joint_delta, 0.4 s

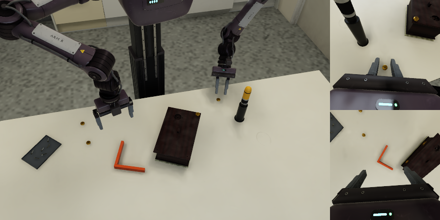R joints 92 71 -115 122 -70 -11 135, 352 -287 256, 0 0 -100, -8 100 0, 110. L joints 27 66 -124 100 46 -8 -125, 234 259 65, 58 -37 -73, -52 -85 2, 32. Torso joints 904. Base. Camera 1029 -369 1100, -59 24 -77, 39 92 -1

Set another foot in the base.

R500500500501500500501500 L452427513393538514522500 B500500500
